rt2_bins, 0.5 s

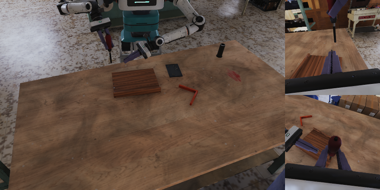R 478 -229 1024, 60 35 -72, 49 -87 0, 29. L 462 -139 903, 26 -89 -38, -95 -31 5, 3. Base. Camera 1592 -123 1693, -71 6 -70, 9 100 0

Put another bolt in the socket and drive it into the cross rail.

0 128 128 128 128 128 128 253 131 70 104 83 105 122 244 128 128 128
